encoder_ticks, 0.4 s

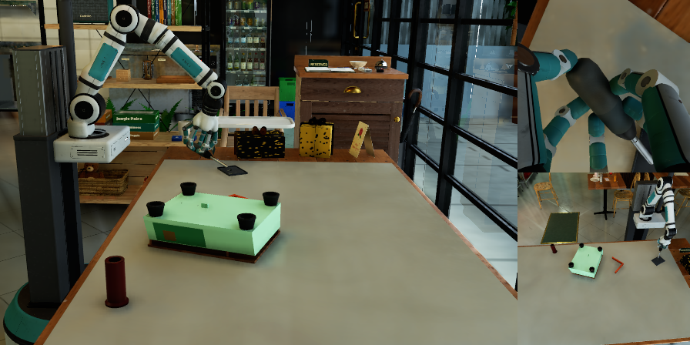R joints -5 19 113 11 65 20, 458 81 78, -32 15 -94, 88 -33 -35, 56, tips 0 -53 145, 20 -6 146, 18 20 144, -22 16 143, -20 -9 145. Torso joints 534. Base. Camera 712 -2054 573, -1 96 -27, 100 1 2
1988,2269,3337,2175,2790,2276,56,0,-53,145,20,-6,146,18,20,144,-22,16,143,-20,-9,145,534,0,0,2048

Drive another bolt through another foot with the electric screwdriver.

1973,2224,3360,2178,2809,2293,41,-1,-24,137,-24,-8,109,-18,9,122,17,11,124,24,-13,109,534,0,0,2048
